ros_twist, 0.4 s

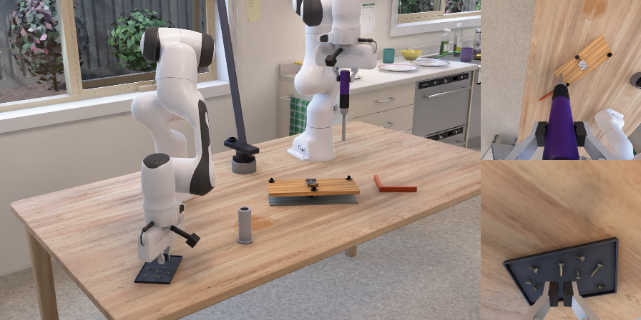R 515 -651 37, 0 0 -100, 54 -84 0, 6. L 507 36 441, 1 0 -100, -96 -28 -1, 30. Camera 1762 -1279 768, -77 55 -31, 59 81 -2

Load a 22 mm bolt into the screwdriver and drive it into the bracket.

right_twist: {linear: {x: 0.000, y: 0.000, z: -0.016}, angular: {x: 0.00, y: 0.00, z: 0.00}}
right_gripper: {position: 0.008}
left_twist: {linear: {x: 0.000, y: 0.000, z: 0.000}, angular: {x: 0.00, y: 0.00, z: 0.00}}
left_gripper: {position: 0.000}
